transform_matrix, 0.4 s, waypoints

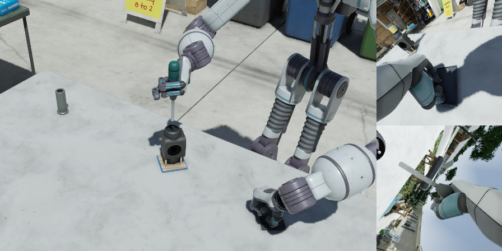R 754 -79 340, 97 -26 -2, 26 96 3, 0, tips 48 75 129, 29 48 84, 8 48 83. L 603 345 2, 0 0 -100, 15 99 0, 3, tips 24 -41 133, 27 -75 135, 8 -54 93. Base. Camera 1482 913 1112, -54 -59 -60, -76 64 5
right matrix: -0.008 0.261 0.965 0.754 0.033 0.965 -0.261 -0.079 -0.999 0.030 -0.016 0.340; gripper: 0.000; thumb: 0.048 0.075 0.129; index: 0.029 0.048 0.084; middle: 0.008 0.048 0.083
left matrix: -0.989 0.146 -0.003 0.603 0.146 0.989 0.001 0.345 0.003 0.000 -1.000 0.002; gripper: 0.003; thumb: 0.024 -0.041 0.133; index: 0.027 -0.075 0.135; middle: 0.008 -0.054 0.093
base: 0.000 0.000 0.000

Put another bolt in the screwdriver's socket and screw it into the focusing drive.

right matrix: -0.016 0.262 0.965 0.754 0.036 0.965 -0.261 -0.079 -0.999 0.031 -0.025 0.341; thumb: 0.046 0.078 0.127; index: 0.030 0.056 0.073; middle: 0.008 0.055 0.074
left matrix: -0.989 0.147 -0.002 0.602 0.147 0.989 0.002 0.346 0.002 0.002 -1.000 0.001; gripper: 0.000; thumb: 0.025 -0.046 0.131; index: 0.028 -0.070 0.133; middle: 0.009 -0.053 0.089
